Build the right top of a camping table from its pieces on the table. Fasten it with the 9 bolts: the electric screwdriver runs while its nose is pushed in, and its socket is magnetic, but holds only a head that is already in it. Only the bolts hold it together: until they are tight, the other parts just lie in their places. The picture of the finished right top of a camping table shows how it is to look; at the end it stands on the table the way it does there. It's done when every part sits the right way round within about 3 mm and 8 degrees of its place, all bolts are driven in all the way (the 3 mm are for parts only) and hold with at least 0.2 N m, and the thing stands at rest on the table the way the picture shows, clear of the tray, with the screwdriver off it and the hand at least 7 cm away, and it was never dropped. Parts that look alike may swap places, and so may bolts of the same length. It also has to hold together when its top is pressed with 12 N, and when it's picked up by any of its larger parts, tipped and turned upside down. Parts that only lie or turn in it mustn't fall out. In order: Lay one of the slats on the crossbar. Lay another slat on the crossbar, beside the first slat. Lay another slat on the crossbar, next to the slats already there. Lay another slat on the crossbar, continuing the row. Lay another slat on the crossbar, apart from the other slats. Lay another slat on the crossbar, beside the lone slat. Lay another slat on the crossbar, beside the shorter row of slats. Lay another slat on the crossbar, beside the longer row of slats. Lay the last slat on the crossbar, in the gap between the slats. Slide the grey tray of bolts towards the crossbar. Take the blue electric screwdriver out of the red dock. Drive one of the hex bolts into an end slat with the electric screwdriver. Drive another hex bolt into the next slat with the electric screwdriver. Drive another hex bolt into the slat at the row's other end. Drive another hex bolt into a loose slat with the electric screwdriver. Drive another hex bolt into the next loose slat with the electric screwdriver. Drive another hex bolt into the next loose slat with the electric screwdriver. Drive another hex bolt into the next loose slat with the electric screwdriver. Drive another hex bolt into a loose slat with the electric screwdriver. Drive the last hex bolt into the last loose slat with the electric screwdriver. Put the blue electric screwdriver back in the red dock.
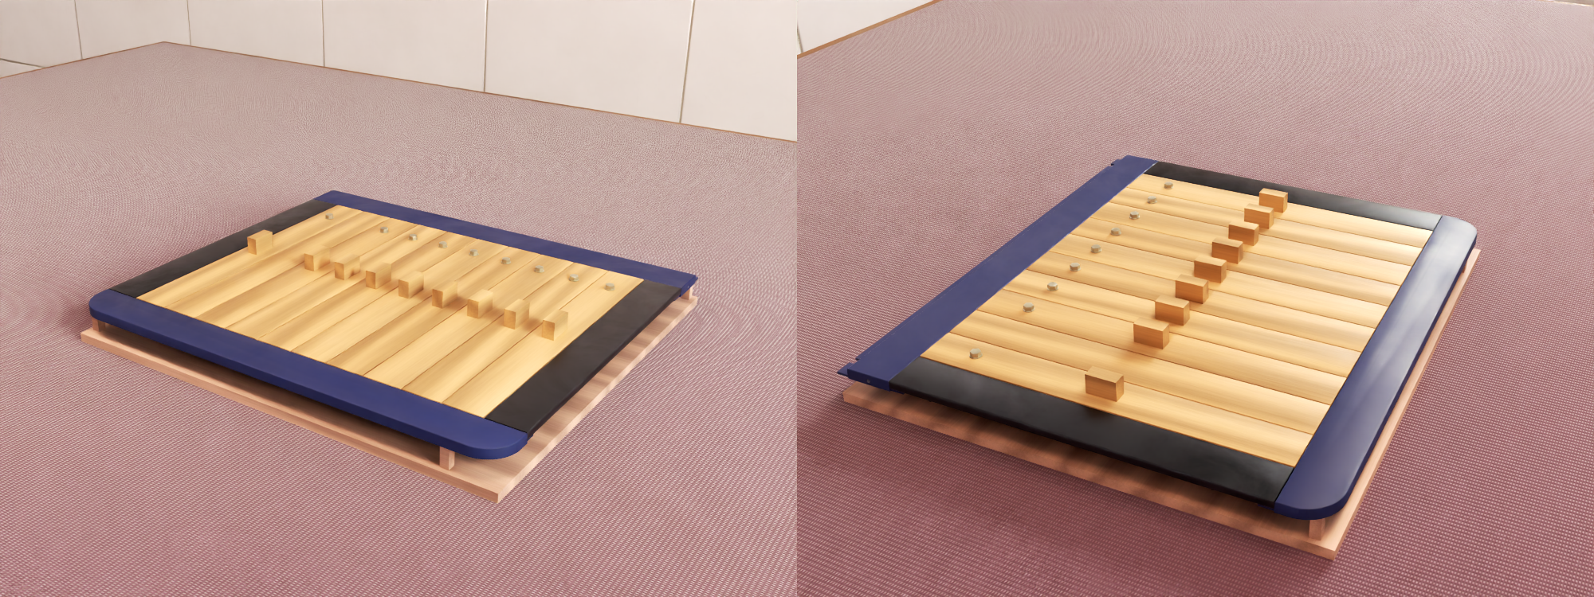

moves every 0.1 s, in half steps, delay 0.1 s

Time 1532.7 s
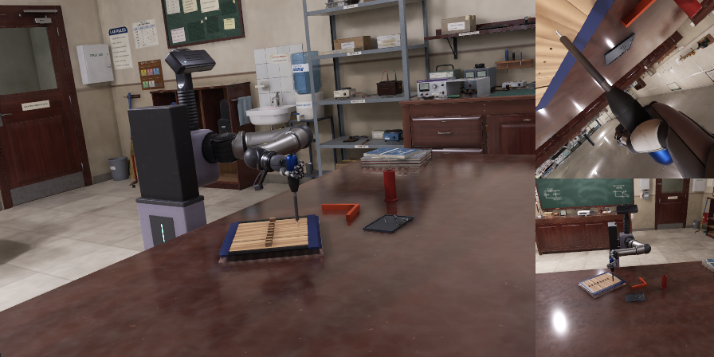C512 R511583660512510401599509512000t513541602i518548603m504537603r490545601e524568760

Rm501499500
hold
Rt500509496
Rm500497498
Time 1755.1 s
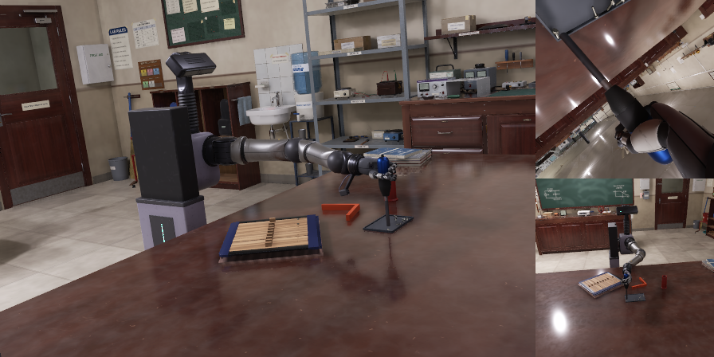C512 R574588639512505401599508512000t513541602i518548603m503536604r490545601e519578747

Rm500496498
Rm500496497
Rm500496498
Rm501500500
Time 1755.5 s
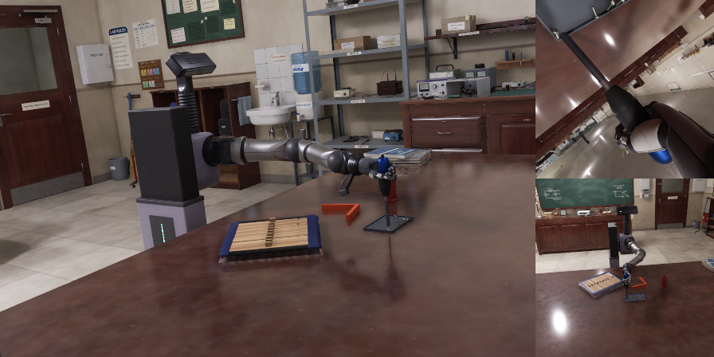C512 R574588639512505401599508512000t513541602i518548603m503535603r490545601e519578747

hold
Rm500499499
Rm500496498
hold
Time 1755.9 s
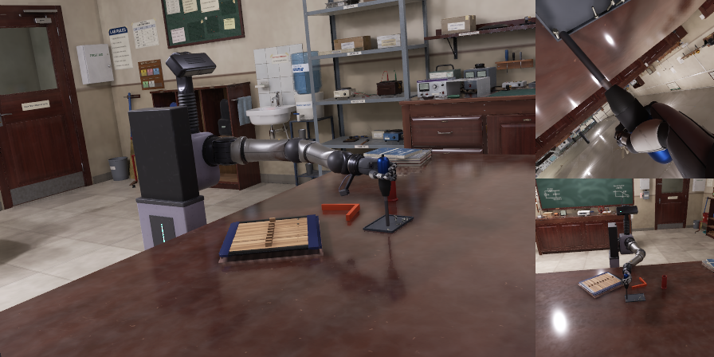C512 R574588639512505401599508512000t513541602i518548603m504536603r490545601e519578747

Rm500499500
hold
Rm501500500
hold
Rm500498499
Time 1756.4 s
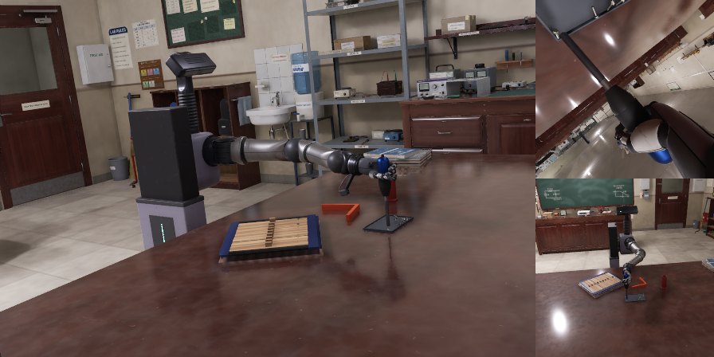C512 R574588639512505401599508512000t513541602i518548603m503536603r490545601e519578747

Rm500496498
hold
Rm501499500
Rm501501501
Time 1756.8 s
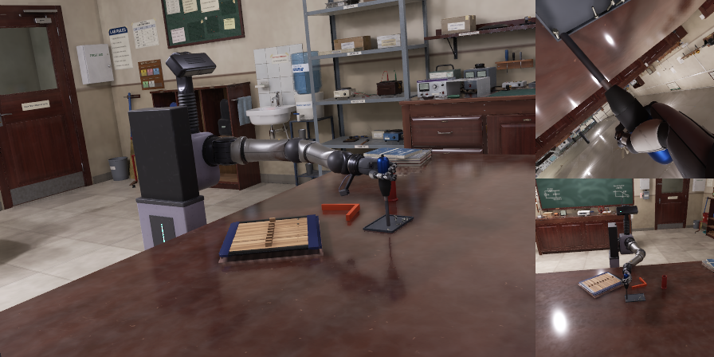C512 R574588639512505401599508512000t513541602i518548603m503535603r490545601e519578747

Rm501500500
Rm500496498
Rm500495497
Rm500496498
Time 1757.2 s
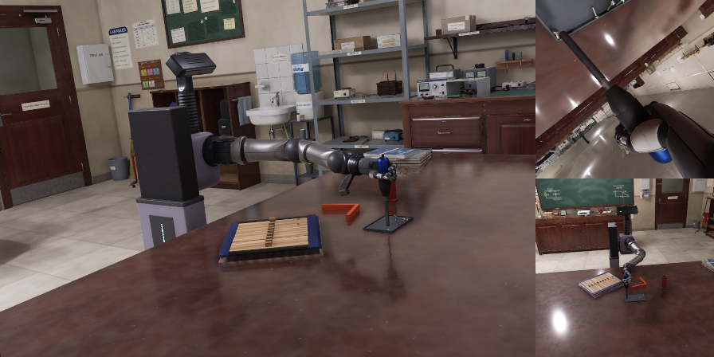C512 R574588639512505401599508512000t513541602i518548603m504536603r490545601e519578747

Rm500499500
Rm500498499
Rm501500500
hold
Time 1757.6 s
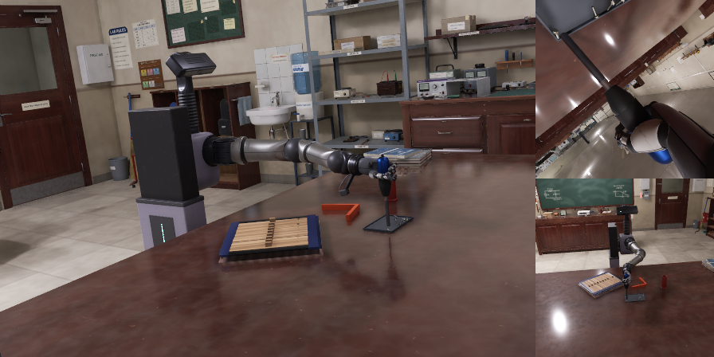C512 R574588639512505401599508512000t513541602i518548603m503536603r490545601e519578747

hold
Rm500496498
Rm500495497
Rm500497498
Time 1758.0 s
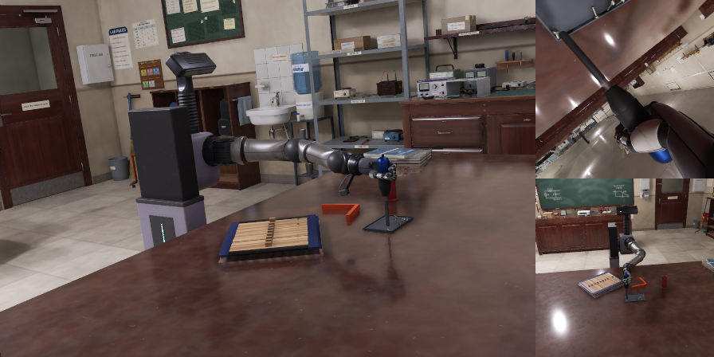C512 R574588639512505401599508512000t513541602i518548603m504536603r490545601e519578747

Rm501499500
Rm500497498
R496496500502500499500m500499499
R492498491m500497498
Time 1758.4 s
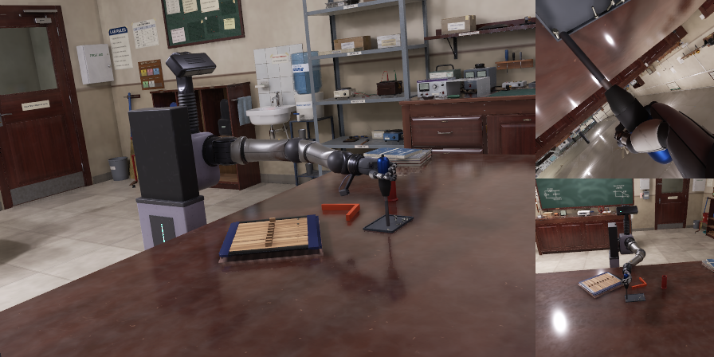C512 R574588639512505401599508512000t513541602i518548603m504536603r490545601e519578747

R487500482m500498499
R485504479503500498500m501500500
R488506484m501500501
R493510492
